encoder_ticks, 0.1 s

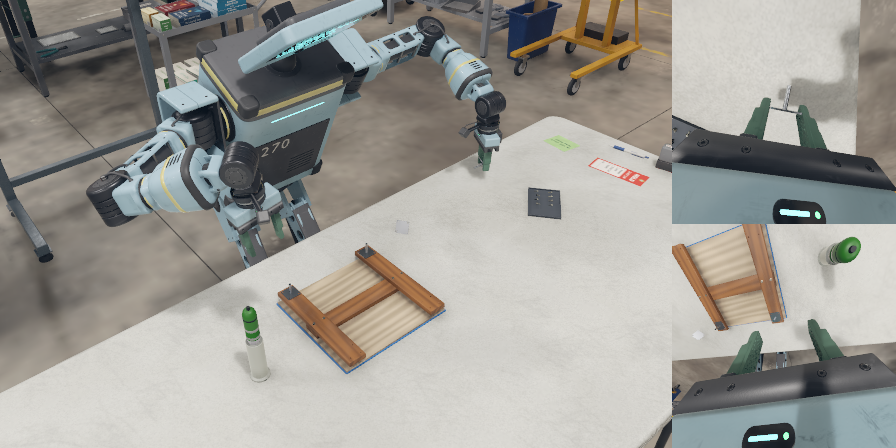R joints 115 61 -69 107 -78 103 -132, 469 -310 295, 0 15 -99, 0 -99 -15, 64. L joints 85 99 -86 103 89 -63 -116, 317 594 50, 0 0 -100, -86 50 0, 37. Torso joints 413. Base. Camera 1409 -801 1122, -65 47 -60, 61 79 -4
3358,2743,1265,3261,1157,3222,548,64,3013,3177,1069,3223,3055,1332,731,37,413,0,0,2048

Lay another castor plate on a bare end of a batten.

3329,2733,1310,3260,1241,3137,573,59,3077,3208,1096,3254,3072,1242,728,0,414,0,0,2048
